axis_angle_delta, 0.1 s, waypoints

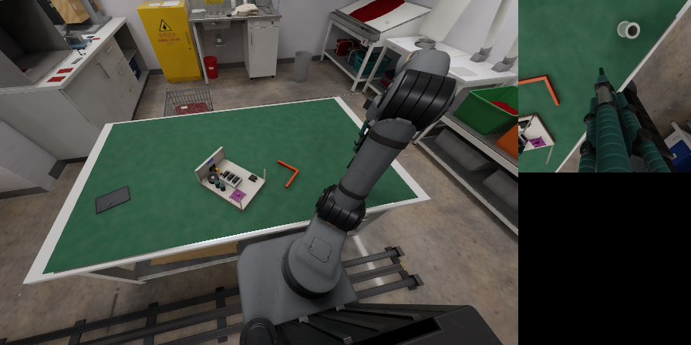R 401 -352 280, 0 0 -100, -27 -96 0, 30. Base. Camera 12 152 773, 58 -13 -80, -22 -98 0

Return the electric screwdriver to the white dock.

position: -1.2 -4.6 -0.8; rotation: -0.94 0.34 -0.07 0.7; gripper: 0.1
base: 0.0 0.1 0.0
